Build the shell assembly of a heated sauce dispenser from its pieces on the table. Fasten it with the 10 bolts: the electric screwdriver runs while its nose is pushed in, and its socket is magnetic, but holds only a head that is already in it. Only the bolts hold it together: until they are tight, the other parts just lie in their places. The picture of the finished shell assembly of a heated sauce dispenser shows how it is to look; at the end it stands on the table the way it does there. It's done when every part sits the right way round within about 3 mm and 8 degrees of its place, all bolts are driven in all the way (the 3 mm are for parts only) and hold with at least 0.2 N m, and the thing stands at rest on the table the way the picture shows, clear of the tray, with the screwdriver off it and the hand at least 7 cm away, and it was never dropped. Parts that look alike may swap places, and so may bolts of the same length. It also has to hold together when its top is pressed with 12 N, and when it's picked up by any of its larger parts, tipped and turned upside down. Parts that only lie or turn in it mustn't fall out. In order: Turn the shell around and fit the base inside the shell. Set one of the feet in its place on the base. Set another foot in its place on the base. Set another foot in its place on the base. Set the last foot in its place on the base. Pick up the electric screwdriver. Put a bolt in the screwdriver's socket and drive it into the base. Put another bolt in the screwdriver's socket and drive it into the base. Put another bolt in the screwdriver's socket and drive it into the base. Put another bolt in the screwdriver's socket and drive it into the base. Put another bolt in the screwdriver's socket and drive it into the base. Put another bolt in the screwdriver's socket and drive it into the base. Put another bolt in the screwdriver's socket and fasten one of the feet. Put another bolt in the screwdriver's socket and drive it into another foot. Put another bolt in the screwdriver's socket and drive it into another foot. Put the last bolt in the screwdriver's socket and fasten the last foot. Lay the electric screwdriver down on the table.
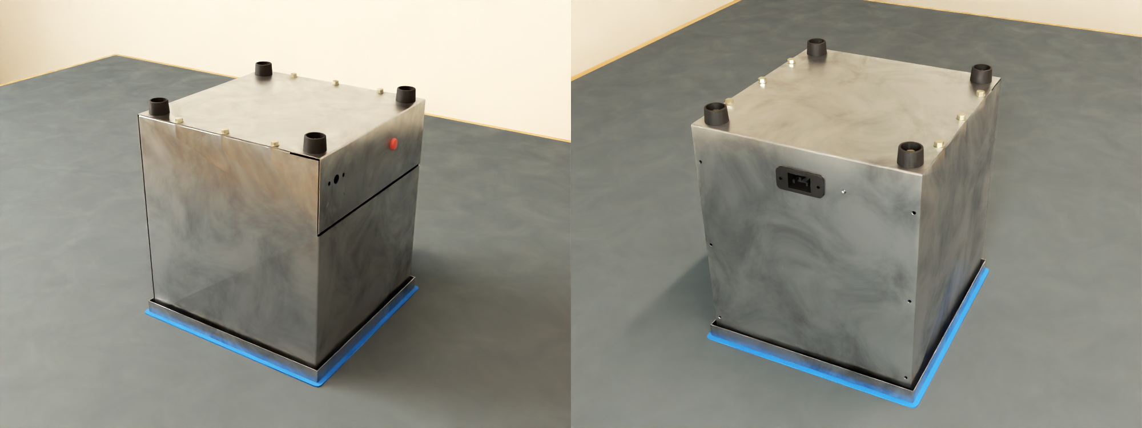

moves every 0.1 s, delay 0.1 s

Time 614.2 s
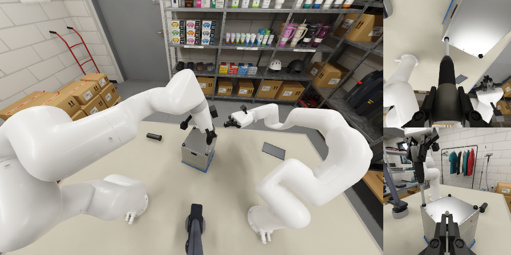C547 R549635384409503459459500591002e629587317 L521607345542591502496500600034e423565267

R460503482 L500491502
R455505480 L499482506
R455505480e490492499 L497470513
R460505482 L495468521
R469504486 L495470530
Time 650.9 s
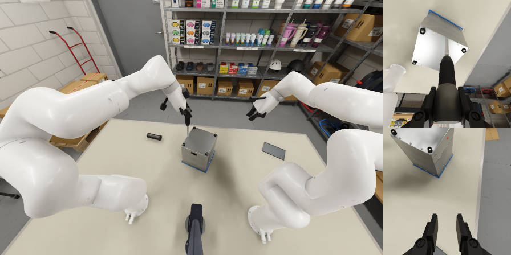C547 R588629396450586497494500600030e600563294 L494607378544590502497499600034e424561279

L499477501
L499479501
L500479500
L500484499
L500490500
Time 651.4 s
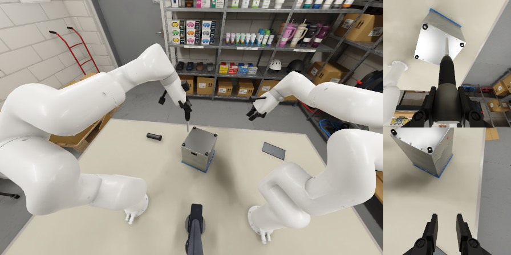C547 R588629396450586497494500600030e600563294 L494597378544590502497499600034e425561281

L500494501
L500498500
hold
hold
hold
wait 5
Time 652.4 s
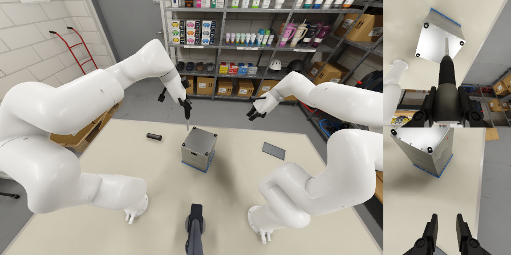C547 R588629396450586497494500600030e600563294 L494595378544590502497499600034e425561281

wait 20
L499499500
L494500502
L488502503
L477505506
L468508508499500501500
L456510512498499503500
